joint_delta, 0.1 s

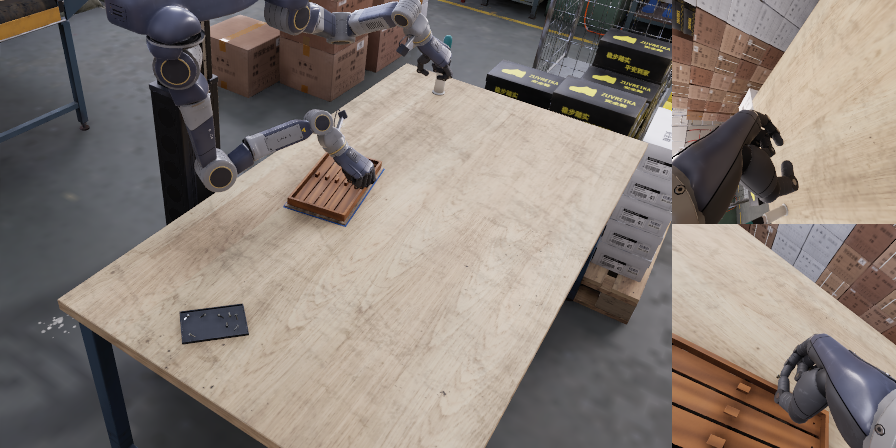R joints -38 17 -22 86 -19 -71 56, 395 152 60, 1 17 -99, 99 17 4, 0, tips 17 39 106, 19 52 108, 7 44 66, -10 42 58, -22 41 53. L joints 84 67 -67 106 40 -94 9, 416 497 278, -19 37 -91, -97 -24 11, 13, tips 18 -27 106, 17 -67 107, 7 -43 74, -10 -40 66, -21 -39 59. Torso joints 609. Base. Camera 1098 -1188 1115, -39 68 -62, 84 54 7

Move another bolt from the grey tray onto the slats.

R437528478464481477585500t500502499i501497498m500500499r500500499l501500499 Lt500500501i500500500m500500500r500500500l500500500 B500500500
